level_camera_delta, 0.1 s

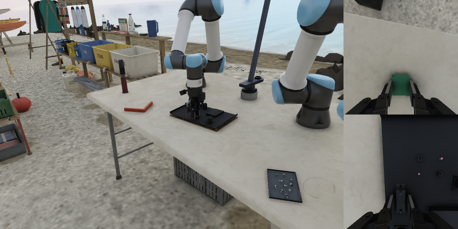R 91 545 1199, 0 100 -2, 69 1 72, 27. L 499 563 538, 0 100 0, -66 0 -75, 33. Camera 590, -2 41 91, 100 6 0

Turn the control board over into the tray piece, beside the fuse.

R500500500 L500500500500500500490
